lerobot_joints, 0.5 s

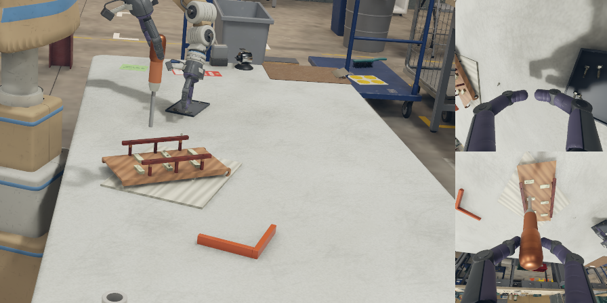R joints 119 39 -102 104 -69 11 35, 469 -203 325, 32 26 -91, -58 82 3, 29, tips 0 -24 145, 0 22 146. L joints 71 48 -100 79 -47 19 40, 400 264 37, 0 -52 -85, -15 84 -52, 9, tips 0 13 130, 0 -12 131. Torso joints 525. Base. Camera 1027 -1787 739, -21 91 -36, 96 26 9
{"right_j1.pos": 118.9, "right_j2.pos": 38.9, "right_j3.pos": -101.6, "right_j4.pos": 104.2, "right_j5.pos": -68.6, "right_j6.pos": 10.9, "right_j7.pos": 34.8, "right_grip.pos": 23, "right_thumb_x.pos": 0.0, "right_thumb_y.pos": -23.7, "right_thumb_z.pos": 145.2, "right_index_x.pos": 0.0, "right_index_y.pos": 21.7, "right_index_z.pos": 145.7, "left_j1.pos": 70.7, "left_j2.pos": 48.2, "left_j3.pos": -99.6, "left_j4.pos": 78.6, "left_j5.pos": -47.1, "left_j6.pos": 19.2, "left_j7.pos": 39.6, "left_grip.pos": 7, "left_thumb_x.pos": 0.0, "left_thumb_y.pos": 13.2, "left_thumb_z.pos": 129.9, "left_index_x.pos": 0.0, "left_index_y.pos": -12.4, "left_index_z.pos": 130.7, "t1.pos": 524.8, "forward.pos": 0.0, "left.pos": 0.0, "turn_left.pos": 0.0}

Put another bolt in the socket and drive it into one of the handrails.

{"right_j1.pos": 119.1, "right_j2.pos": 38.8, "right_j3.pos": -101.5, "right_j4.pos": 104.2, "right_j5.pos": -68.8, "right_j6.pos": 11.0, "right_j7.pos": 34.9, "right_grip.pos": 11, "right_thumb_x.pos": 0.0, "right_thumb_y.pos": 0.0, "right_thumb_z.pos": 135.3, "right_index_x.pos": 0.0, "right_index_y.pos": -11.2, "right_index_z.pos": 130.4, "left_j1.pos": 80.8, "left_j2.pos": 49.3, "left_j3.pos": -113.8, "left_j4.pos": 83.8, "left_j5.pos": -45.5, "left_j6.pos": 14.9, "left_j7.pos": -2.6, "left_grip.pos": 7, "left_thumb_x.pos": 0.0, "left_thumb_y.pos": 12.6, "left_thumb_z.pos": 129.5, "left_index_x.pos": 0.0, "left_index_y.pos": -12.5, "left_index_z.pos": 130.7, "t1.pos": 524.3, "forward.pos": 0.0, "left.pos": 0.1, "turn_left.pos": 0.0}
